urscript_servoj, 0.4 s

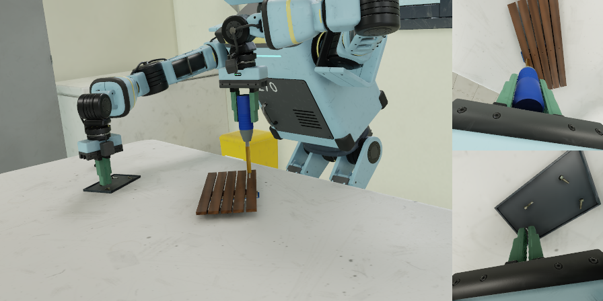R joints 110 8 -84 43 79 -85 119, 671 -123 30, 0 0 -100, -100 -9 0, 5. L joints 149 51 -109 117 106 -85 82, 450 236 202, 1 0 -100, 33 -94 1, 36. Torso joints 357. Base. Camera 1299 1245 453, -59 -77 -24, -78 63 -8
servoj([1.9168, 0.1465, -1.4590, 0.7438, 1.3824, -1.4888, 2.0831]) # right
rq_move(243) # right
servoj([2.6001, 0.8984, -1.9099, 2.0505, 1.8582, -1.4798, 1.4240]) # left
rq_move(172) # left
set_torso([0.357])
set_base([0.000, 0.000, 0.0000])

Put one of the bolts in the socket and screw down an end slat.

servoj([1.9167, 0.1474, -1.4591, 0.7455, 1.3823, -1.4890, 2.0838]) # right
rq_move(237) # right
servoj([2.5901, 0.9072, -1.9146, 2.0624, 1.8437, -1.4713, 1.4276]) # left
rq_move(255) # left
